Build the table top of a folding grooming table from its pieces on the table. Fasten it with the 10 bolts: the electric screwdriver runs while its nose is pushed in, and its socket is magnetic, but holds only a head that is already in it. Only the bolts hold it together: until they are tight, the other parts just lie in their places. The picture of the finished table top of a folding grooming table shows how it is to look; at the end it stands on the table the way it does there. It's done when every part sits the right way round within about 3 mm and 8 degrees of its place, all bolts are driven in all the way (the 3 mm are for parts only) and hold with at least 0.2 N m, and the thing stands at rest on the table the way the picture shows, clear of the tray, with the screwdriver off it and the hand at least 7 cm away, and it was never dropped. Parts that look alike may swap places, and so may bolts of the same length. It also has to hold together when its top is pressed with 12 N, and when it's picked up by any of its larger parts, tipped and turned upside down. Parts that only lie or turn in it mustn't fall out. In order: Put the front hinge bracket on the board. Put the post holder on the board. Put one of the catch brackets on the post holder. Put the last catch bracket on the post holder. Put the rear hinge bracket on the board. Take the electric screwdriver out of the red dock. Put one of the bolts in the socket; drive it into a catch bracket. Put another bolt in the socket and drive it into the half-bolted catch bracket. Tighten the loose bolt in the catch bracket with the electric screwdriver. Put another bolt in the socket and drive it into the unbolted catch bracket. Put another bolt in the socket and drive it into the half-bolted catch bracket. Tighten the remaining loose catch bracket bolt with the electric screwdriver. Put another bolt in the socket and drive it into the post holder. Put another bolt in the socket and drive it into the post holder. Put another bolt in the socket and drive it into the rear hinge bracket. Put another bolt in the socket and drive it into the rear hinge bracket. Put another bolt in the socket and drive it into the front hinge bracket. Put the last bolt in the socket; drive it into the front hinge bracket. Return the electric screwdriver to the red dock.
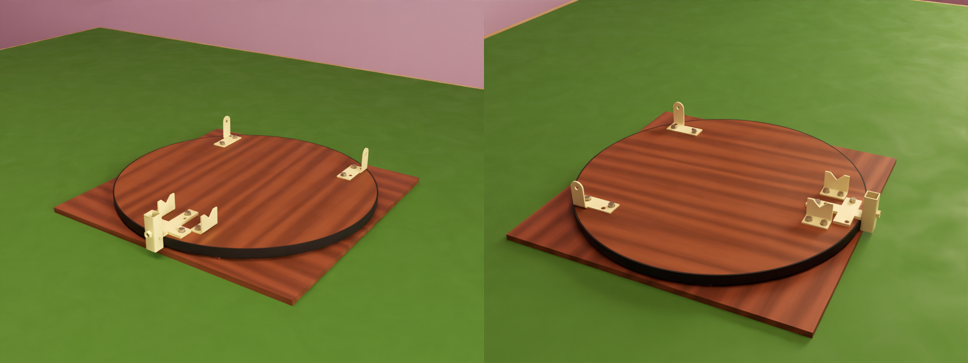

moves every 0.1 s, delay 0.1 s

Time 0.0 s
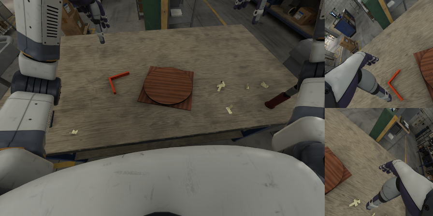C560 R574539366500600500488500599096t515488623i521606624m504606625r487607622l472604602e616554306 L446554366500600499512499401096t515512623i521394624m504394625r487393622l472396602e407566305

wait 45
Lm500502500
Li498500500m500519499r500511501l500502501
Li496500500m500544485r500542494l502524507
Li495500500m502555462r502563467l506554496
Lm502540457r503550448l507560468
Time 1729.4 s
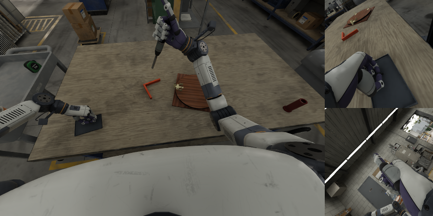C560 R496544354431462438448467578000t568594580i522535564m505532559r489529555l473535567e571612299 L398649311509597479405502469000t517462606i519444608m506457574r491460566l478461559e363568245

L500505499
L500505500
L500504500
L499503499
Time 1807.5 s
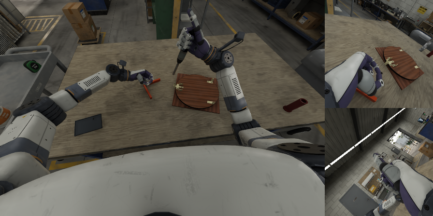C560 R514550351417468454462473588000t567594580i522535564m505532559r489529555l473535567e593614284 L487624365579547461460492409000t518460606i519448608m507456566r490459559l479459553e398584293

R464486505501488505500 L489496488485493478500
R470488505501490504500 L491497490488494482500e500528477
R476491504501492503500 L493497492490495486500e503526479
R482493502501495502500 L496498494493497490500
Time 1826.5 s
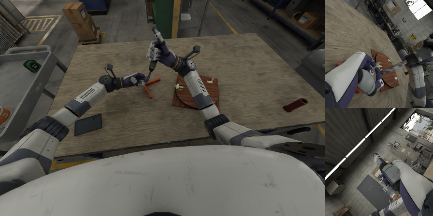C560 R488564351432463437447466578000t567594580i522535564m505532559r489529555l473535567e565618292 L482617360593509464466482408000t517460606i519448608m507456566r490459559l479459553e396597280

hold
hold
hold
hold
hold
hold
hold
hold
Lt501497498
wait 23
Li500501499
hold
hold
Li500502499
hold
hold
hold
hold
hold
hold
hold
hold
hold
hold
hold
hold
hold
R500499499500499500500
hold
hold
R500500500
hold
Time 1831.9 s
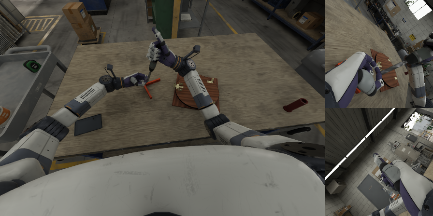C560 R488564351432463437447466577000t567594580i522535564m505532559r489529555l473535566e565618292 L482617360593509464466482408000t518460606i519447608m507456566r490459559l479459553e396597280

hold
hold
hold
hold
hold
hold
hold
hold
hold
hold
hold
hold
hold
Lt501497498
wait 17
Lt501498499i500501500
Lt500499500
Lt500502500i500498500
Lt500504500i500496500
hold
hold
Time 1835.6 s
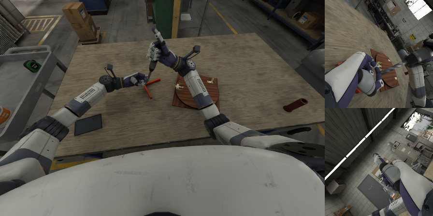C560 R488564351432463437447466577000t567594580i522535564m505532559r489529555l473535566e565618292 L482617360593509464466482408000t517462606i519445608m507456566r490459559l479459553e396597280

Li499498500m500500502r500500501l500500501
Lm500501503r500500502l500500502
Lm500501505r500501504l500500503
Lm500500502r500501505l500500502
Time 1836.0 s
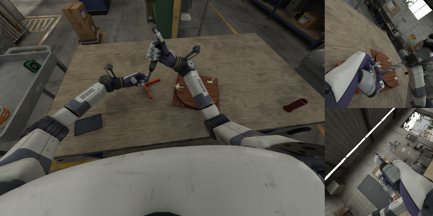C560 R488564351432463437447466577000t567594580i522535564m505532559r489529555l473535566e565618292 L482617360593509464466482408000t517464606i518442608m507456568r490459561l478459555e396597280

L498500500m500500502r500501503l500500502
L493500501m500500502r500500502
L487500503r500500502l501502503
L480501506m499500502
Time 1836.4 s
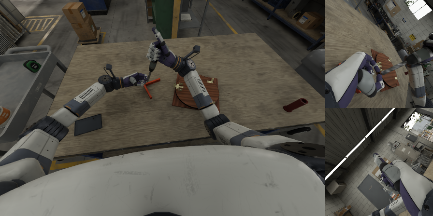C560 R488564351432462437447466577000t567594580i522535564m505532559r489529555l473535566e565618292 L481617360593509464466482408000t517464606i518442608m507457572r490460565l478459557e396597280

R503500499501502499500 L481500506501500502500m499500502
R515502498500505498500 L498497501502498507500
R531505497499509496500 L521492492503496513500
R546508495499513494500e545506473 L538489484504495519500
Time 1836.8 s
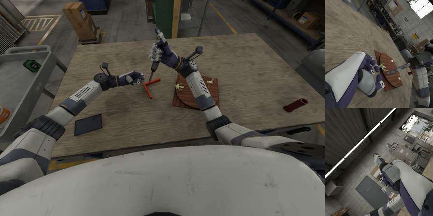C560 R492565350429463440450468580000t567594580i522535564m505532559r489529555l473535566e568619290 L478617362593515466469481407000t517464606i518442608m506457573r490460566l479461559e394595280

R550508493499515493500 L541488482505494521500i500501499
R540507494499512495500 L534490485505495517500t501497499i501504498m500500499r500500498l500499499
R527505497499509496500 L524492490504496512500m500500497r500500497l500500497
R520504499500507497500 L519494493502497510500t500498499
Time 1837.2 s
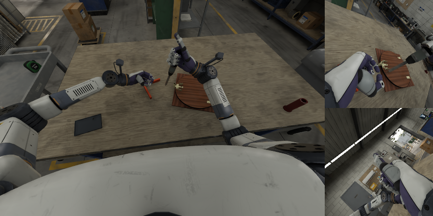C560 R508568349416468455463473589000t567594580i522535564m505532559r489529555l473535566e584621279 L491614356588541474481481404000t518463606i519444607m506457573r490460565l479461559e387581285

R520504498500506497500 L519494493502498510500t499501501i499498501m500500502r500500501l500500501
R523504497500506497500 L521494491502498511500m500500502l500500502
R526504496499507497500 L523494490502497512500m500500502e511487514
R528504496499508496500 L524494490503496512500m500499501l500500501
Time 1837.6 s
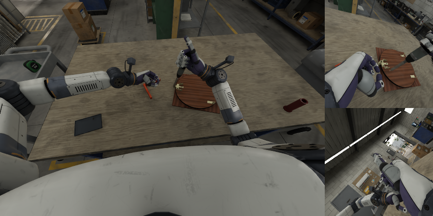C560 R517570348411472464470475592000t567594580i522535564m505532559r489529555l473535566e591621272 L499612352582554479487482403000t517463606i518443608m506457573r490460565l479461559e389564293

R528505496499509496500e524494478 L523495491503495512500
R532506496499510495500 L528494490504495515500i500501500
R542508495499513494500 L537492486505495520500i500501500
R551510494499516493500 L545489483506494522500t500498499i500501499
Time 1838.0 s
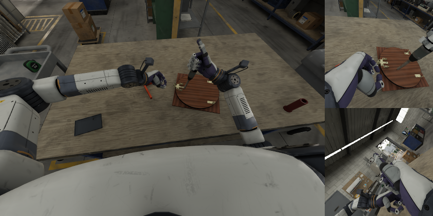C560 R530573347405477477482479596000t567594580i522535564m505532559r489529555l473535566e601619262 L510611348570570487496485401000t517463607i518443608m506456574r490460566l479461559e396567298

R554510493498516493500 L546488483506494522500t500499500i500501500
R552509493498516493500 L542490484505494520500e564478531
R545509495499514493500 L535492486504495518500
R535513497499511495500 L529492487504496515500
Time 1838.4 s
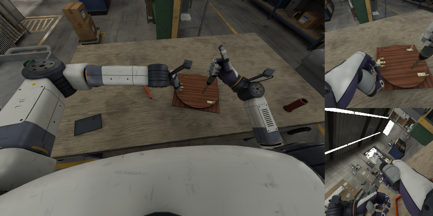C560 R551577345401486501503482598000t567594580i522535564m505532559r489529555l473535566e610614246 L526607342548588499508494400000t517462606i518443608m506456574r490460566l479461559e418562311

R521520498499507497500e497500481 L522494490503497512500
R510524498 L516496492502498509500
R502521498500501499500
R499514499
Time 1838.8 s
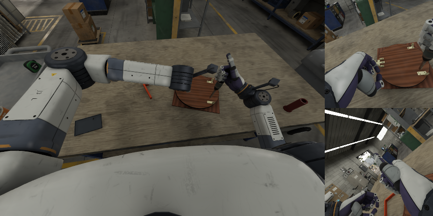C560 R559586345401489510511483598000t567594580i522535564m505532559r489529555l473535566e609614237 L534605339534594504512500401000t517462606i518443608m506456574r490460566l479461559e436556316

R498506500
hold
hold
hold
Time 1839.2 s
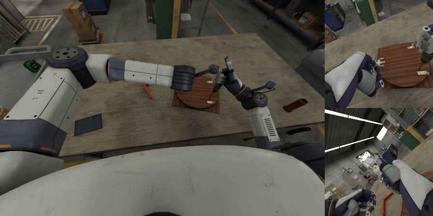C560 R559589345401490510511483598000t567594580i522535564m505532559r489529555l473535566e607616236 L534605339533594504512500401000t517462606i518443608m506456574r490460566l479461559e438555316

hold
L500500500
hold
R500500500500500499500
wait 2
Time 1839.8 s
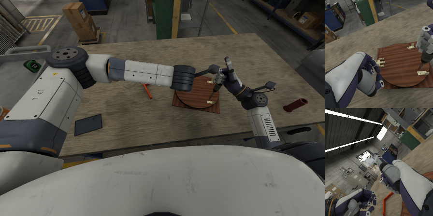C560 R559589345401490510511483598000t567594580i522535564m505532559r489529555l473535566e607616236 L534605339533594504512500401000t517462606i518443608m506456574r490460566l479461559e438555316

hold
R500499499
hold
hold
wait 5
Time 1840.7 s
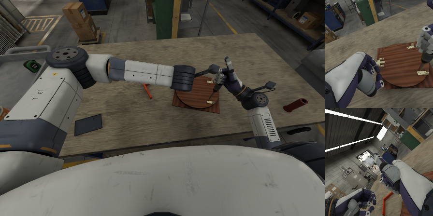C560 R559589345401490510511483598000t567594580i522535564m505532559r489529555l473535566e607616236 L534605339533594504512500401000t517462606i518443608m506456574r490460566l479461559e438555316

hold
hold
hold
hold
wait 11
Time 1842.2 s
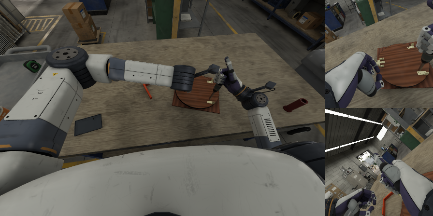C560 R559589345401490510511483598000t567594580i522535564m505532559r489529555l473535566e607616236 L534605339533594504512500401000t517462606i518443608m506456574r490460566l479461559e438555316

hold
hold
hold
hold
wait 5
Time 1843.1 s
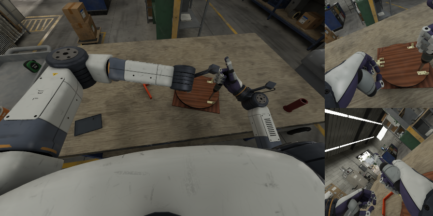C560 R559589345401490510511483598000t567594580i522535564m505532559r489529555l473535566e607616236 L534605339533594504512500401000t517462606i518443608m506456574r490460566l479461559e438555316

hold
hold
hold
hold
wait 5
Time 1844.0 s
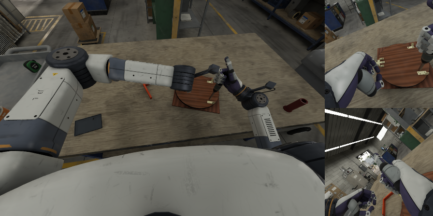C560 R559589345401490510511483598000t567594580i522535564m505532559r489529555l473535566e607616236 L534605339533594504512500401000t517462606i518443608m506456574r490460566l479461559e438555316

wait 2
R500500499
R500502498
R500504497
R501505498
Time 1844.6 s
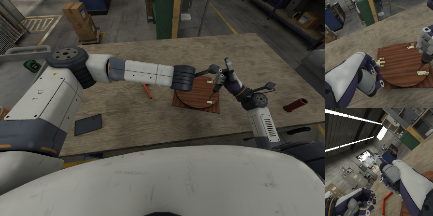C560 R559589344401490510511483598000t567594580i522535564m505532559r489529555l473535566e607616235 L534605339533594504512500401000t517462606i518443608m506456574r490460566l479461559e438555316

R501505499
R500505499
R500504499
hold
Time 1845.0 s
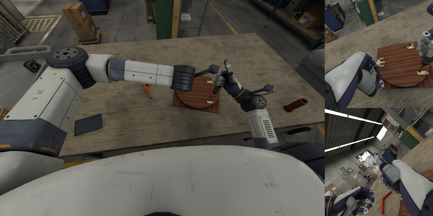C560 R559592344401490510511483598000t567594580i522535564m505532559r489529555l473535566e606617235 L534605339533594504512500401000t517462606i518443608m506456574r490460566l479461559e438555316

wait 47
R499499500
R498499500
R498500500
R499501500
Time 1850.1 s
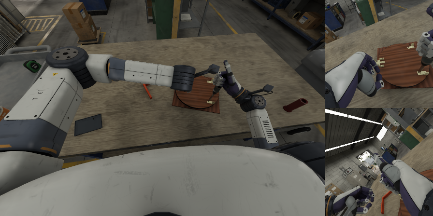C560 R559592344401490510511483598000t567594580i522535564m505532559r489529555l473535566e605617235 L534605339533594504512500401000t517462606i518443608m506456574r490460566l479461559e438555316

R500501500
R500501500
R500501500
R500502499
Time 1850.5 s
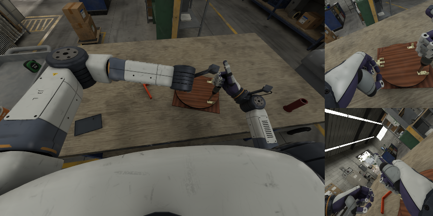C560 R559592344401490510511483598000t567594580i522535564m505532559r489529555l473535566e605617235 L534605339533594504512500401000t517462606i518443608m506456574r490460566l479461559e438555316

hold
hold
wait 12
R500501500
R500502500
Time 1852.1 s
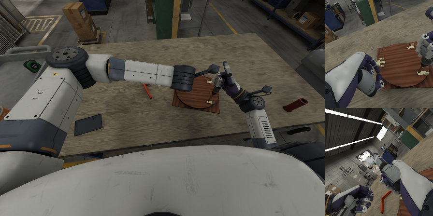C560 R559593343401490510511483598000t567594580i522535564m505532559r489529555l473535566e605618234 L534605339533594504512500401000t517462606i518443608m506456574r490460566l479461559e438555316

R500503500
hold
hold
R500501500
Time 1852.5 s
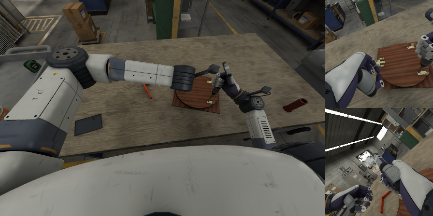C560 R559594344401490510511483598000t567594580i522535564m505532559r489529555l473535566e604618234 L534605339533594504512500401000t517462606i518443608m506456574r490460566l479461559e438555316

R500501500
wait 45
R500502500
R500503500
R500505500
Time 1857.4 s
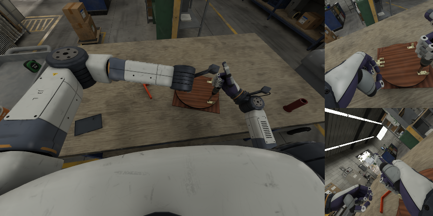C560 R559594344401491510511483598000t567594580i522535564m505532559r489529555l473535566e604618234 L534605339533594504512500401000t517462606i518443608m506456574r490460566l479461559e438555316

R501505500
R501505501
R501505501
hold
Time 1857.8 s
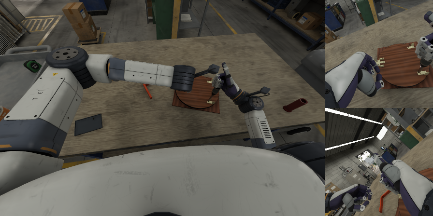C560 R559595344401491510511482598000t567594580i522535564m505532559r489529555l473535566e604618235 L534605339534594504512500401000t517462606i518443608m506456574r490460566l479461559e438555316

hold
R502504501
hold
hold
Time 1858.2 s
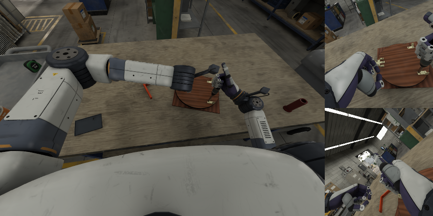C560 R559595344401491510511482598000t567594580i522535564m505532559r489529555l473536567e604618235 L534605339534594504512500401000t517462606i518443608m506456574r490460566l479461559e438555316

R501504501
hold
hold
R502504501
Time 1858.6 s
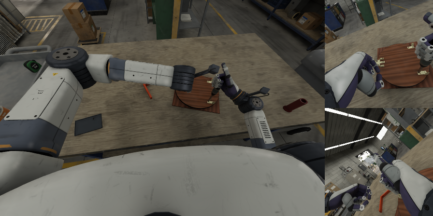C560 R559595344401491510511482598000t567594580i522535564m505532559r489529555l473535567e604618235 L534605339534594504512500401000t517462606i518443608m506456574r490460566l479461559e438555316

hold
hold
R502504501
hold
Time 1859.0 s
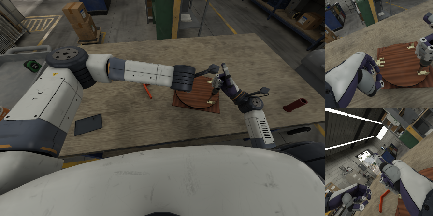C560 R559595344401491510511482598000t567594580i522535564m505532559r489529555l473535567e604618235 L534605339534594504512500401000t517462606i518443608m506456574r490460566l479461559e438555316

R501504501
hold
hold
hold
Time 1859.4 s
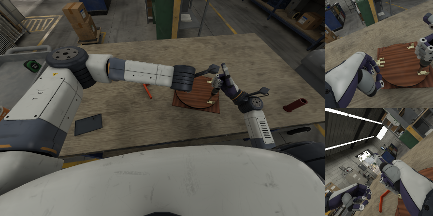C560 R559596344401491510511482598000t567594580i522535564m505532559r489529555l473535567e604618235 L534605339534594504512500401000t517462606i518443608m506456574r490460566l479461559e438555316

hold
hold
hold
hold
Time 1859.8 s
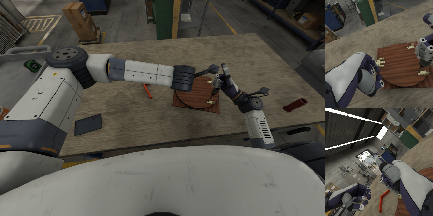C560 R559596344401491510511482598000t567594580i522535564m505532559r489529555l473535567e604618235 L534605339534594504512500401000t517462606i518443608m506456574r490460566l479461559e438555316

hold
hold
R502504501
hold
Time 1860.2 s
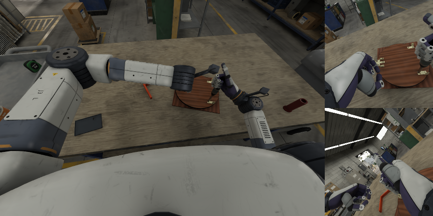C560 R559596344401491510511482598000t567594580i522535564m505532559r489529555l473535567e604618235 L534605339534594504512500401000t517462606i518443608m506456574r490460566l479461559e438555316

hold
R501504501
hold
hold
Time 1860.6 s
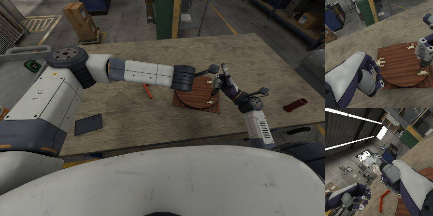C560 R559596344401491509511482598000t567594580i522535563m506532558r489529554l473535566e604618235 L534605339534594504512500401000t517462606i518443608m506456574r490460566l479461559e438555316

R501504501l500501497
hold
hold
hold
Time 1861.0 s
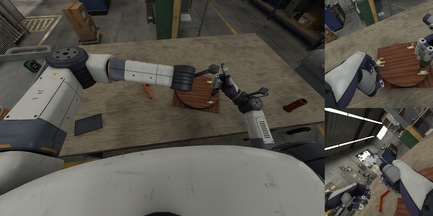C560 R559596344401492509511482598000t567594580i522535563m506532558r489529554l473535566e604618235 L534605339534594504512500401000t517462606i518443608m506456574r490460566l479461559e438555316

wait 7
R502503501
R502501501
R502499501
R502499501
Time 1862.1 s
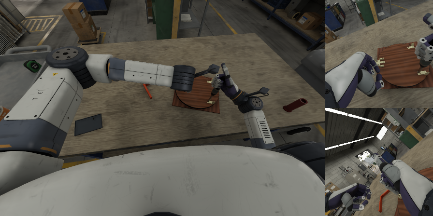C560 R559596344401491510511483598000t567594580i522535563m506532558r489529555l473535566e604618235 L534605339534594504512500401000t517462606i518443608m506456574r490460566l479461559e438555316

R501500500
R501500500
hold
hold
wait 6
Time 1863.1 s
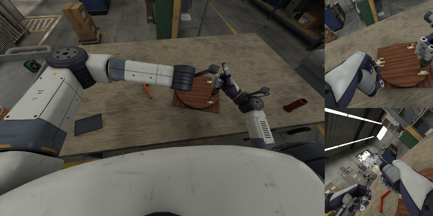C560 R559595344401491510511483598000t567594580i522535563m505532558r489529555l473535566e604618235 L534605339533594504512500401000t517462606i518443608m506456574r490460566l479461559e438555316

hold
hold
hold
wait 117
L496501499500498500500
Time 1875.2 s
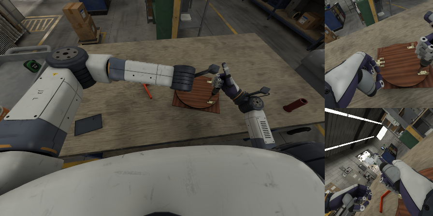C560 R559595344401491510511483598000t567594580i522535563m505532558r489529555l473535566e604618235 L534605339533594504512500401000t517462606i518443608m506456574r490460566l479461559e438555316

R501500501 L484504497499495500500
R500498501 L470507494499491501500
R500496500 L458510492499487501500e474504496
R499490499e507495500 L451511490499485501500
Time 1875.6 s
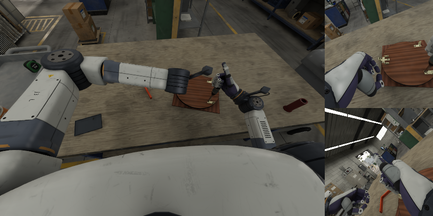C560 R559595344401490510511483598000t567594580i522535563m505532558r489529554l473535566e604618235 L526607337532594506521499402000t517462606i518443608m506456574r490460566l479461559e433556315

R499477499r500502496 L449510489499485502500
R495467500500499500500 L449509489499485502500
R483464502501494502500 L447512490499484502500
R469464505501489504500 L447512490499484501500e467506487
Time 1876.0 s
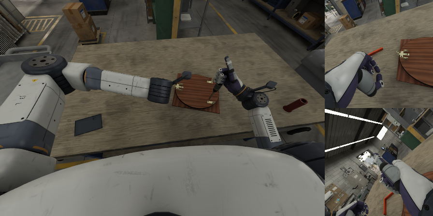C560 R558585344401489509510483598000t567594580i522535563m505532558r489529554l473535566e608615236 L505611334529595512541499409000t517462606i518443608m506456574r490460566l479461559e421558312

R458466508502486506500 L447511489499484501500
R453468508502485506500e496500545 L448509489499484501500
R452470507502484507500 L449509488498484502500
R453471507502484507500 L449509488498484502500e469503480
